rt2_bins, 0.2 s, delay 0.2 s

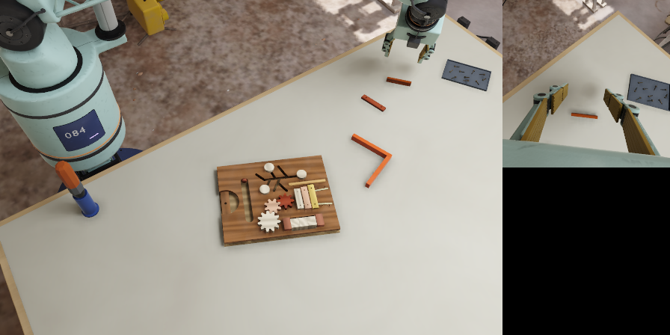R 421 1014 82, -27 33 -91, 77 64 0, 95. Base. Camera 1094 -7 1103, -47 29 -83, 54 84 -1

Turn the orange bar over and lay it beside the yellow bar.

0 133 124 128 105 110 129 117 128 128 128
